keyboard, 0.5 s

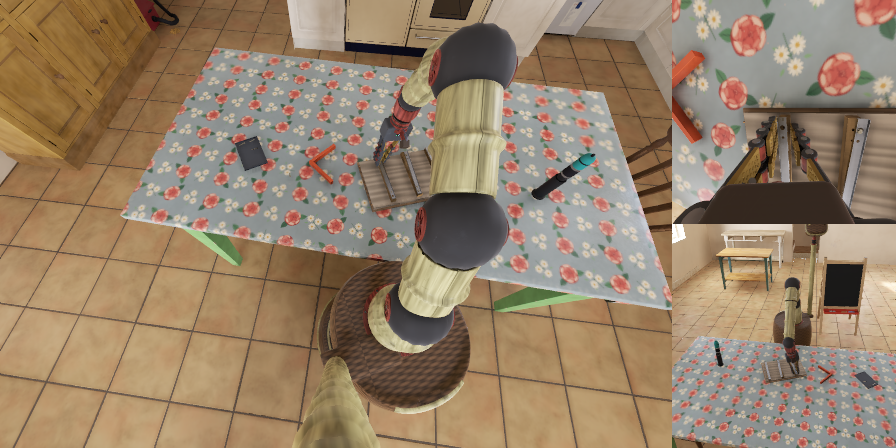R 174 817 637, -18 98 -4, 96 18 22, 20. Base. Camera 1623, 0 92 40, 100 0 0

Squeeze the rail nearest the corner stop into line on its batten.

> x6
